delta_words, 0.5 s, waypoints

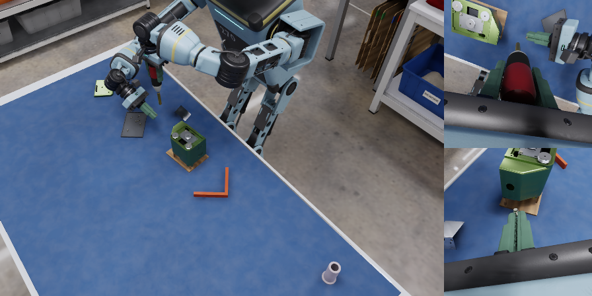R -272 1198 1129, 73 53 -43, -35 -25 -90, 2. L -234 971 1112, 0 100 0, -78 0 63, 37. Base. Camera 1329, 1 78 63, 100 -1 0

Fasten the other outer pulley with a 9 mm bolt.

R right 20 up 26 near 5 cw 16 tipright 16 close 1 L up 1 close 10
